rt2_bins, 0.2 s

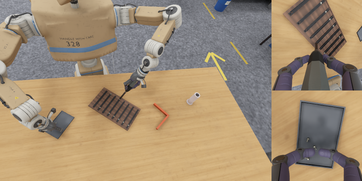R 471 -281 774, -9 8 -99, 66 76 0, 6, tips 0 -11 130, 0 11 130. L 401 189 898, 0 -43 -91, 2 -90 43, 23, tips 0 19 145, 0 -21 146. Base. Camera 794 -9 1637, -42 27 -86, 35 93 12

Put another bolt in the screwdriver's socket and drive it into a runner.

0 128 128 128 128 128 128 243 128 128 128 128 128 128 127 129 143 127 128 128 239 128 128 128 128 128 128 128 128 128
